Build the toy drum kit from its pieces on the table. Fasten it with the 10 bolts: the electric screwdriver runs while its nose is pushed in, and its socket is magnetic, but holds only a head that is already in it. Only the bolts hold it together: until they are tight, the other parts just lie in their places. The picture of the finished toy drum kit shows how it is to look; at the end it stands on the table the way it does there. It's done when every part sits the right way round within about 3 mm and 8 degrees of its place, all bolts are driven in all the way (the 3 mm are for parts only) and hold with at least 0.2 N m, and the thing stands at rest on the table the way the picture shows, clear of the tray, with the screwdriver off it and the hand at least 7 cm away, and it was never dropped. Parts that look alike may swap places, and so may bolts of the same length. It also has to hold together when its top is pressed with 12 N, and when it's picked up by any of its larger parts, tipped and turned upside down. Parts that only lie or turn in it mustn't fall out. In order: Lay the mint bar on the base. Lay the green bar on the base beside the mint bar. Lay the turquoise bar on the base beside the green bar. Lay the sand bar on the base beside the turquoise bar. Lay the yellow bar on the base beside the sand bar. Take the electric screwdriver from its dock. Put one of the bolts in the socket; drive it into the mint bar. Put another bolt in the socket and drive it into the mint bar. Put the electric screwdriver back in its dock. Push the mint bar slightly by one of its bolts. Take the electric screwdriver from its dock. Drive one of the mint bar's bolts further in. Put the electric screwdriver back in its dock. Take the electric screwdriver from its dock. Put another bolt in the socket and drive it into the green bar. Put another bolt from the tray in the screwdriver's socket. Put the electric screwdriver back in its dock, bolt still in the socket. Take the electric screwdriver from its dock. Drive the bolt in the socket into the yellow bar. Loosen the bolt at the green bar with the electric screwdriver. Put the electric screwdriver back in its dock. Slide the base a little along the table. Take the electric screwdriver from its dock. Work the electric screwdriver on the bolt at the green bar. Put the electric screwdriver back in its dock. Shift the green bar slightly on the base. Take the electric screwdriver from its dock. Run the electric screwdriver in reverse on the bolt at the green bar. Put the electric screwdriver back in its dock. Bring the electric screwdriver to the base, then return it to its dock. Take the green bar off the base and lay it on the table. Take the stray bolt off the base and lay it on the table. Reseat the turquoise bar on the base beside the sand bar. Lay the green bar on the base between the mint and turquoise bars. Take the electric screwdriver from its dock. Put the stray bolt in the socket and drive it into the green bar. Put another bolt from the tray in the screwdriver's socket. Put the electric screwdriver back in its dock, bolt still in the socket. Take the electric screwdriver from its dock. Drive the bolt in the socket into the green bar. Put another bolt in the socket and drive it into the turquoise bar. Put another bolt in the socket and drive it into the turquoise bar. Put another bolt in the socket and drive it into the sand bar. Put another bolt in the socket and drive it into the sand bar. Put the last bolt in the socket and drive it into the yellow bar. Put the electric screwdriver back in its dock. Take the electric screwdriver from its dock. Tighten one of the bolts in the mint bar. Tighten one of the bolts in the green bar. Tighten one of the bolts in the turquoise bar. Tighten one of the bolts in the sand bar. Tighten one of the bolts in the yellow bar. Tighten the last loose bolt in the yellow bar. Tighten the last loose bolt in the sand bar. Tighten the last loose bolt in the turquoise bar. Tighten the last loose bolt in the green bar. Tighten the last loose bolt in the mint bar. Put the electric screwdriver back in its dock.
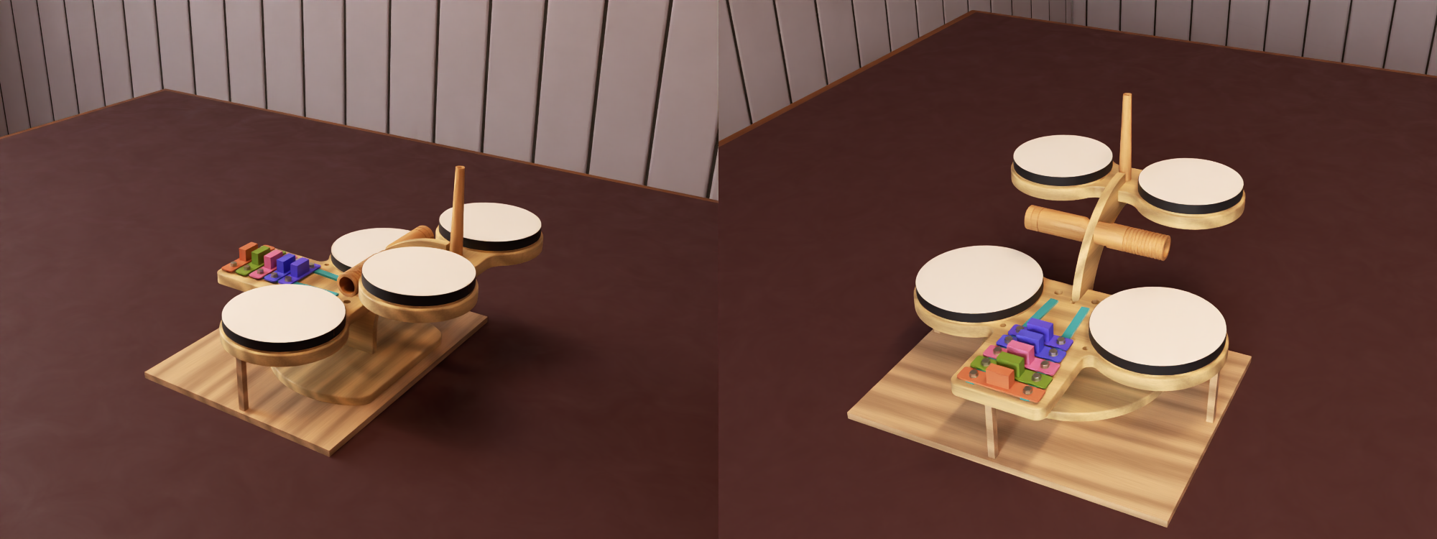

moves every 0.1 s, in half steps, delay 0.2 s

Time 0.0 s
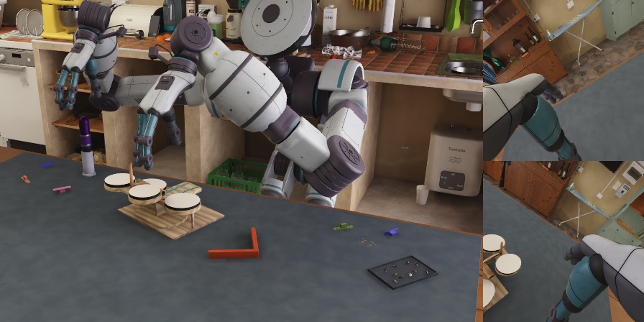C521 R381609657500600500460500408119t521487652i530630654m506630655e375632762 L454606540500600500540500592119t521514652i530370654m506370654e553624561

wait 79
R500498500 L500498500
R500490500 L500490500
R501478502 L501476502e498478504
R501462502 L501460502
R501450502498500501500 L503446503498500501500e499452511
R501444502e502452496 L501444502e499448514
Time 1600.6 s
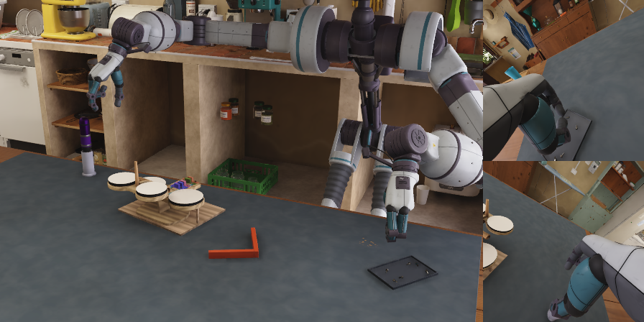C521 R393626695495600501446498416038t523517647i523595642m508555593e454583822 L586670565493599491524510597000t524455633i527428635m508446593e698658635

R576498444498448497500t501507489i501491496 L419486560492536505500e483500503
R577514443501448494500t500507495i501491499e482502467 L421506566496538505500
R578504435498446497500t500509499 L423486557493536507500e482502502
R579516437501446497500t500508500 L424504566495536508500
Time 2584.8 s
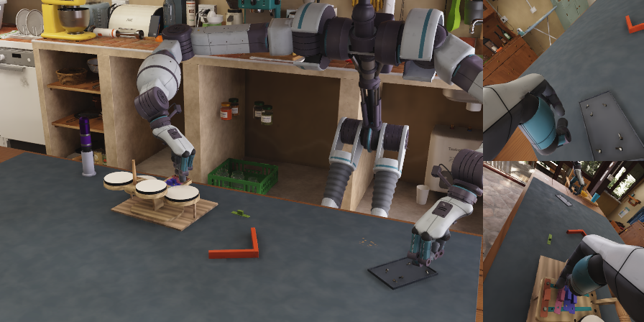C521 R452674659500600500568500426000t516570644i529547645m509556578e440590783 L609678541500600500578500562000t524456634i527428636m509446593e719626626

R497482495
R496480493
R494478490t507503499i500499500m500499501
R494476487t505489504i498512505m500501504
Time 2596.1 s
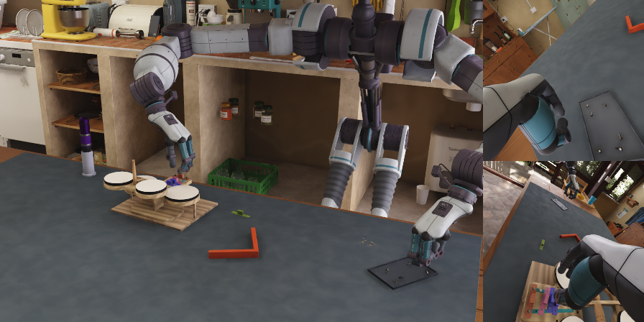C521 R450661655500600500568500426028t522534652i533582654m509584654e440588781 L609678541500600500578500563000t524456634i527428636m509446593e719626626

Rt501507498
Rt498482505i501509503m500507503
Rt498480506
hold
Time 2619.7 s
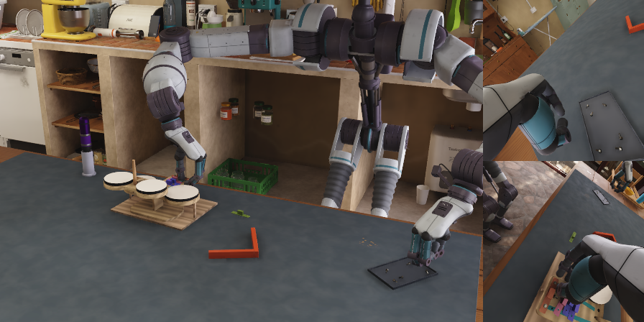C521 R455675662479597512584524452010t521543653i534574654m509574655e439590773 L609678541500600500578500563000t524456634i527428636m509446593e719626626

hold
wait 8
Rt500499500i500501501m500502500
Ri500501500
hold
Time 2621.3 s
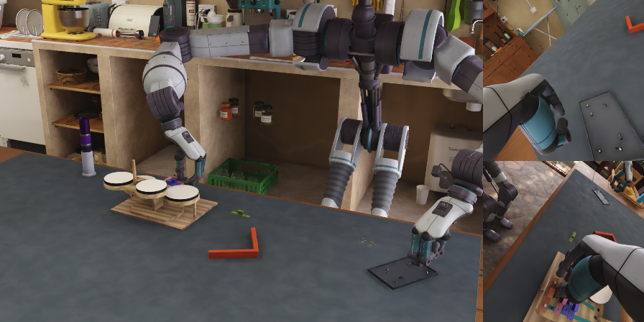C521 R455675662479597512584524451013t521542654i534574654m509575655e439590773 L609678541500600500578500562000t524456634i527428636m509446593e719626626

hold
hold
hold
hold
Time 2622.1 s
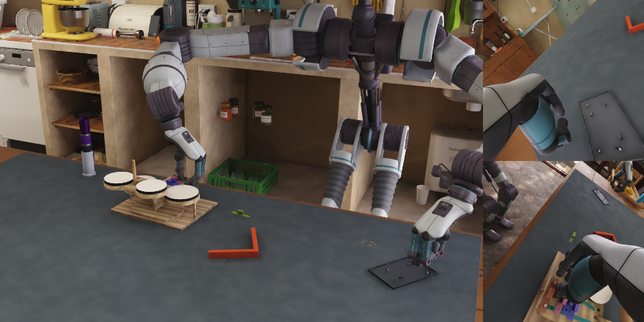C521 R455675662479597512584524452013t522541654i534575654m509575655e439590773 L609678541500600500578500563000t524456634i527428636m509446593e719626626

hold
R498502501
R498500501
R498498501
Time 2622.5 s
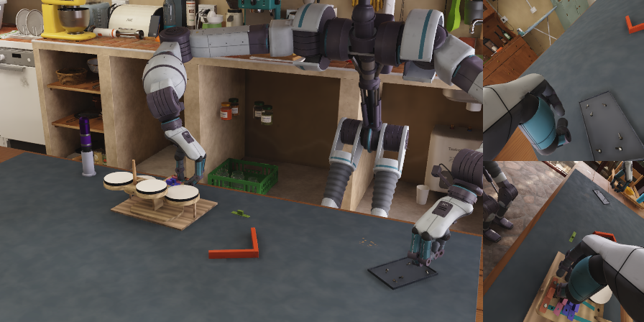C521 R455675662479597512584524452013t522541654i534575654m509575655e439590773 L609678541500600500578500563000t524456634i527428636m509446593e719626626

R498492501
R498484501
R498478501t500499500i500501501
R497476499t500497500i500503501m500503500
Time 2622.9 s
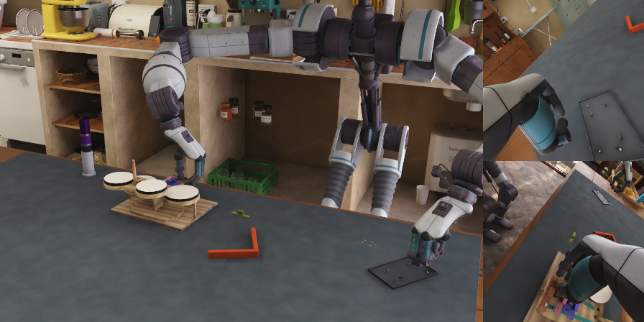C521 R454674662479597512584524452013t522542654i534575654m509575655e439590774 L609678541500600500578500562000t524456634i527428636m509446593e719626626

R492478498500500496500t500495500i500505500m500505500
R483478496496500490500t500495500
R471480495492498486500
R463480490488498481500
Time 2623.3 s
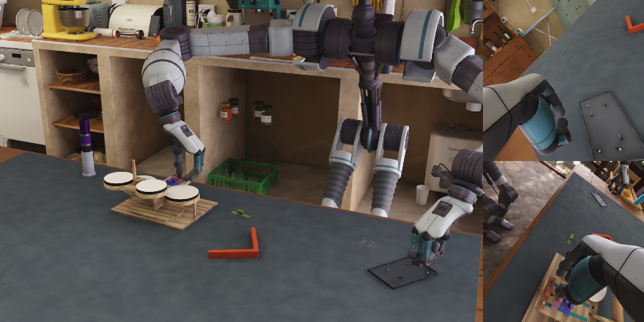C521 R453669662481598511585522451020t521538654i534578655m509579655e439589775 L609678541500600500578500563000t524456634i527428636m509446593e719626626

R461484491489498479500
R464488492490500480500
R472492494492500486500
R483494496495500492500
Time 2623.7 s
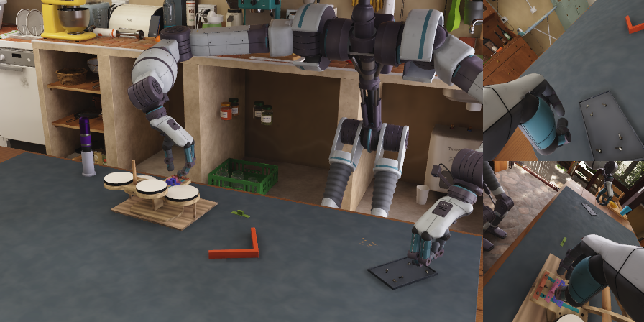C521 R447665660494600503587507451024t521536654i534580655m509580655e439590775 L609678541500600500578500563000t524456634i527428636m509446593e719626626

R492496498
R497500499499500498500
R500500500
R500500500
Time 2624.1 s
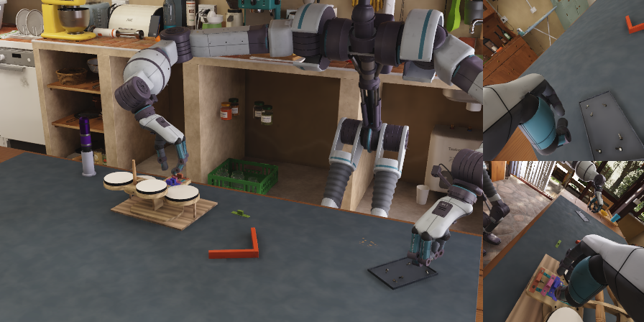C521 R443664659500600500587500451024t521536654i534580655m509580655e439591775 L609678541500600500578500563000t524456634i527428636m509446593e719626626

hold
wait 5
Rt500496501i499506502m500497498
Rt500482502i497522503m498484485
Rt500466501i494536501m498475463
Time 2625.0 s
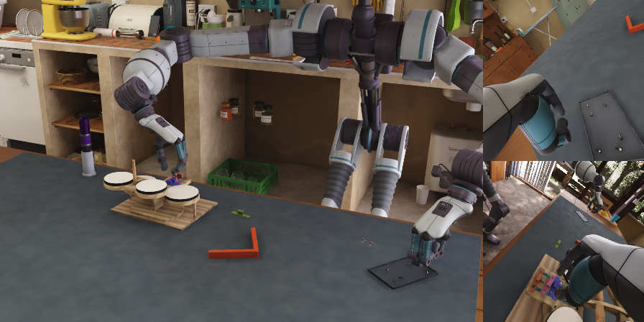C521 R443664659500600500587500451025t521535654i534581655m509579654e439591775 L609678541500600500578500562000t524456634i527428636m509446593e719626626

Rt501463499i491535498m499481454
Rt500469496i491526495m501493459
Rt500482496i494514496
Rt500491498m501500490
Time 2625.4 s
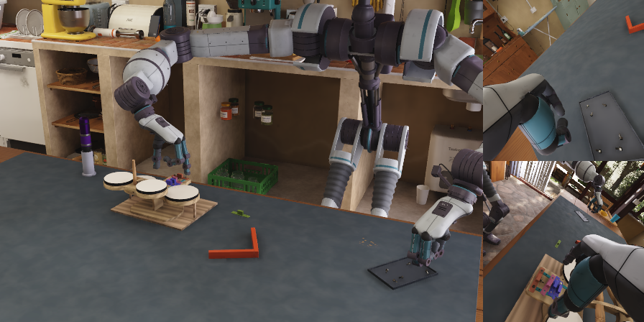C521 R443664659500600500587500451074t522495654i524624655m507554604e439591775 L609678541500600500578500562000t524456634i527428636m509446593e719626626

Rm501499496
hold
Rt500506501i500499500m500500499
Rt500509501i500496501
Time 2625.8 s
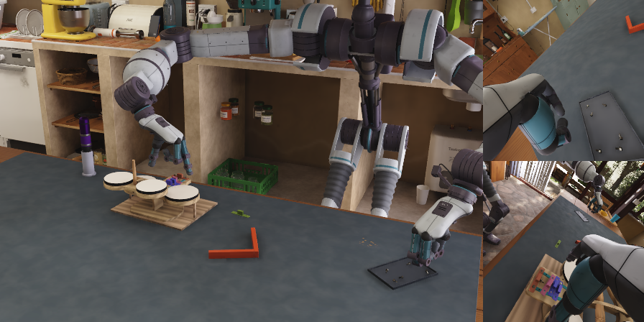C521 R443664659500600500587500451085t522486652i522629653m509554593e439591775 L609678541500600500578500562000t524456634i527428636m509446593e719626626

R500502500t500511501i500493501
Rt499510500i499494500
Rt499511500i499494499
Rt500511500i500495498
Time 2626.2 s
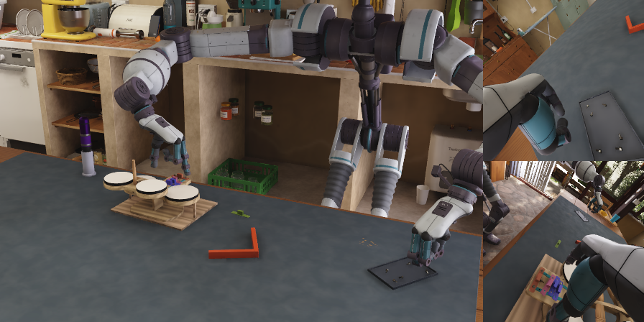C521 R443665659500600500587500451067t522499653i522617656m508554593e439591775 L609678541500600500578500562000t524456634i527428636m509446593e719626626

Rt500510500
Rt501510495i500496499
Rt502511488i500493500
Rt502510485i500491496
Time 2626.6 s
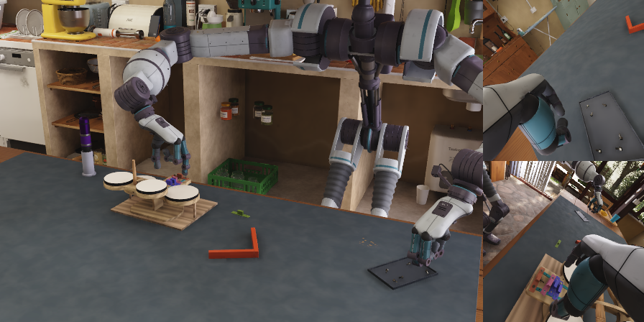C521 R443665659500600500587500451047t522514650i522610655m508554593e439591775 L609678541500600500578500562000t524456634i527428636m509446593e719626626

Rt502506487i501490490
Rt501506491i502491485
Rt500508495i502491485
Rt500510498i502491491
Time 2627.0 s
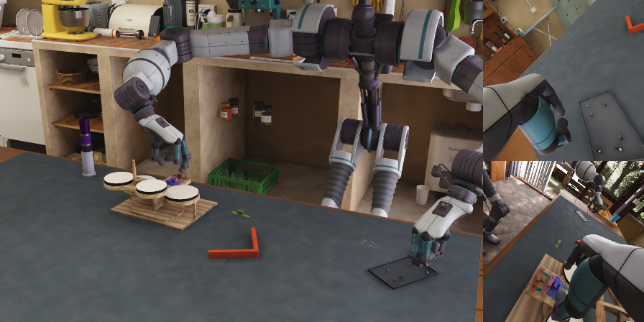C521 R443665659500600500587500451032t524524635i523597644m508554593e439591775 L609678541500600500578500562000t524456634i527428636m509446593e719626626

Rt500508500i502491497
Rt500504500i501490499
Ri501490500
Rt500503500i500495500
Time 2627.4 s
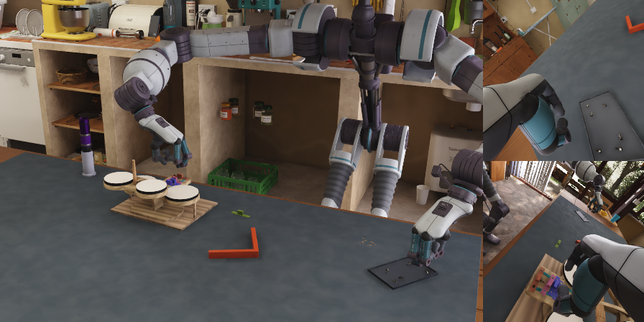C521 R443665659500600500587500451016t524533634i525585635m508554593e439591775 L609678541500600500578500563000t524456634i527428636m509446593e719626626

Rt500507500i501495500
Rt500499500i500499500
Rt500501498i501493498m500500498
Rt501507496i502488495m500499496
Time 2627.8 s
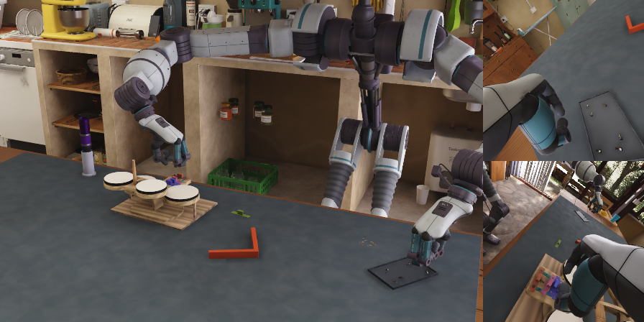C521 R443665659500600500587500451008t524538634i526578635m508554593e439591775 L609678541500600500578500562000t524456634i527428636m509446593e719626626

Rt502516493i503483492
Rt502514494i503487494m500500496
Rt499496504i498509505m500500499
R502502499t499495504m500501505
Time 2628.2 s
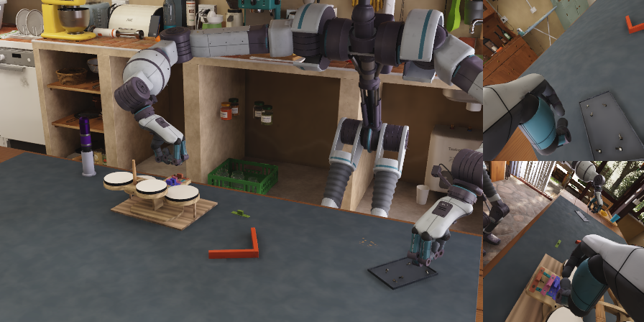C521 R443665659500600500587500451000t525547628i529564629m509554588e439591775 L609678541500600500578500562000t524456634i527428636m509446593e719626626

R502504499t499495504
Rm500500503
R500502500m500500501
R500504500
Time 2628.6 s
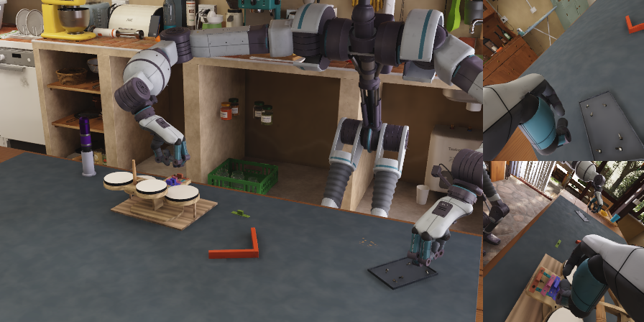C521 R444665659500600500587500451002t524542633i527575635m509554593e439591775 L609678541500600500578500563000t524456634i527428636m509446593e719626626

R500506500
R500506500
R499504498
hold
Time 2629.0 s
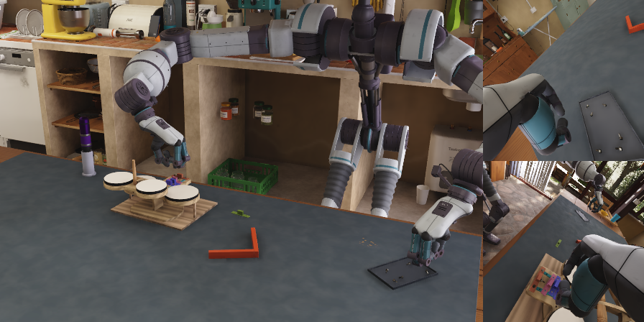C521 R444666659500600500587500451002t524542633i527575635m509554593e439591775 L609678541500600500578500562000t524456634i527428636m509446593e719626626

R498502501
hold
hold
hold
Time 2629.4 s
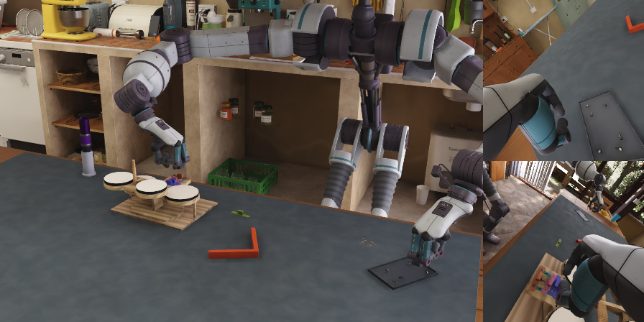C521 R443666659500600500587500451002t524542633i527575635m509554593e439591775 L609678541500600500578500562000t524456634i527428636m509446593e719626626

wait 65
Rt500502500i500499500
R502502503500502500500
R504506507500506500500t500505498i501495498m500500498
R507512515499512498500t501508496i502492496m500499496
R510516520499516498500t501510495i502491495
R509520522499518498500t501507498i501494498m500500496
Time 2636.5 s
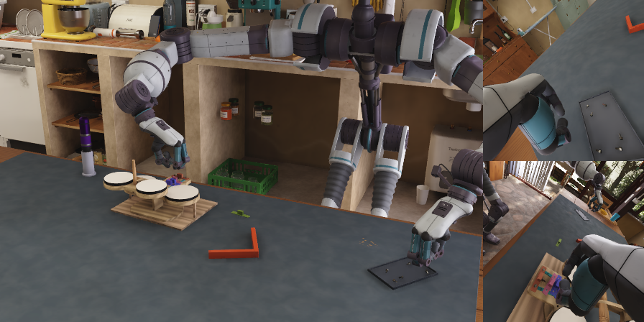C521 R444667660500600500586500449000t524545632i527572634m509554592e439591777 L609678540500600500578500562000t524456634i527428636m509446593e719626626

R511520521499518498500t499495503i499505503m500501503
R506522517499514498500t499494503
R505520511499510498500
R503514505i499501501
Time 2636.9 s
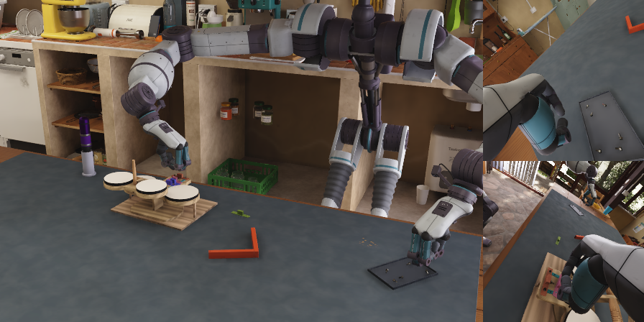C521 R446671664501600499579499438000t525548632i528569634m509554590e441591784 L609678541500600500578500562000t524456634i527428636m509446593e719626626

R501510502
hold
hold
hold
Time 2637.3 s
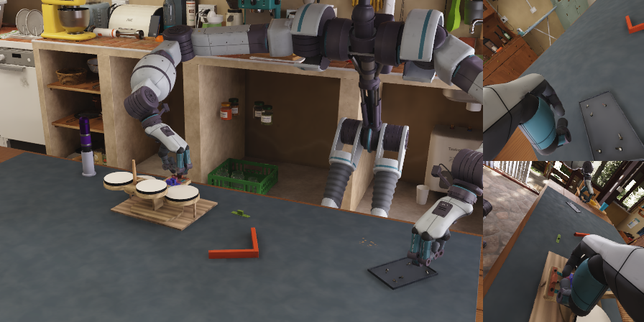C521 R447674665502600499577498436000t524545633i527572635m509554592e441591785 L609678541500600500578500563000t524456634i527428636m509446593e719626626

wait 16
R500504500
R500508500
R500512500e499496498
R500514500
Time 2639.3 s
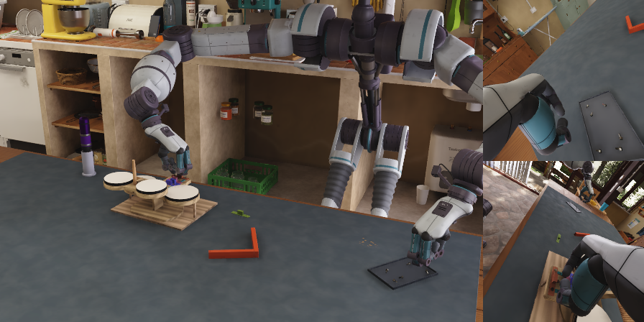C521 R447675665502600499577498436000t524545633i527572635m509554592e441591785 L609678541500600500578500562000t524456634i527428636m509446593e719626626

R500516500
R501516502
R500512500
R500508500
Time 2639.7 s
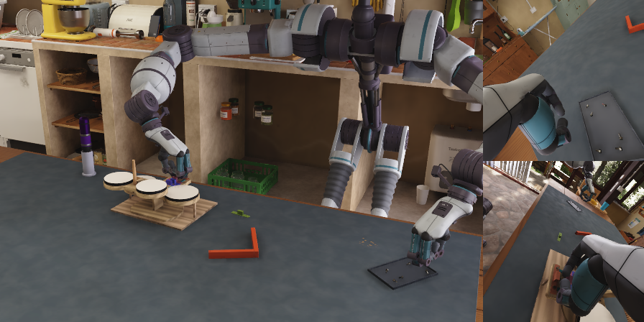C521 R447678665502600499577498436000t524545633i527572635m509554592e441591784 L609678541500600500578500562000t524456634i527428636m509446593e719626626

hold
hold
hold
hold
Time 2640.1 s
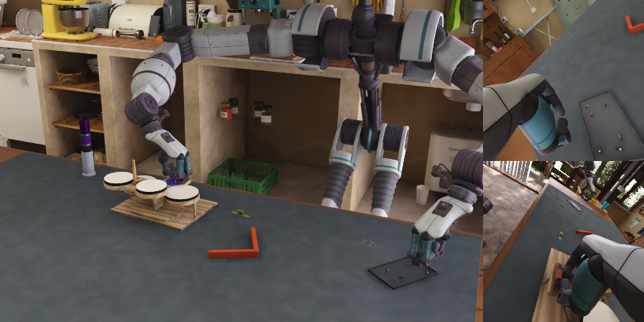C521 R447679665502600499577498436000t524545633i527572635m509554592e441592784 L609678541500600500578500563000t524456634i527428636m509446593e719626626

hold
hold
hold
hold
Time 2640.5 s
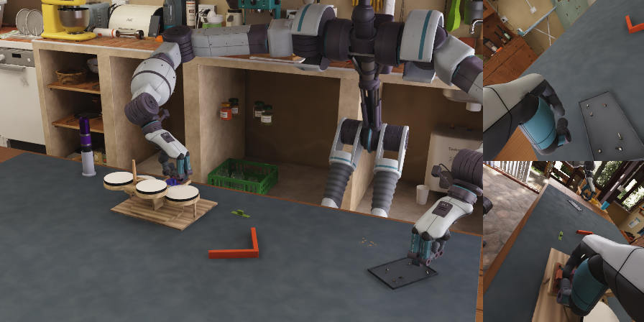C521 R447679665502600499577498436000t524545633i527572635m509554592e441592784 L609678541500600500578500562000t524456634i527428636m509446593e719626626

hold
hold
hold
hold
